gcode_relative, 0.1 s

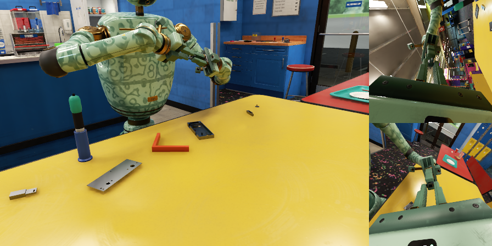R 454 -20 316, -7 94 -33, 79 25 56, 19. L 452 12 304, 11 -94 31, 60 -19 -78, 15. Base. Camera 1205 -682 411, -72 61 -35, 65 76 -3

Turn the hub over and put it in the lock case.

T1 G91 G1 X-0.5 Y2.0 Z-0.9
T2 G91 G1 X0.0 Y0.0 Z0.0 A0.0 B0.0 C0.0 S7.1
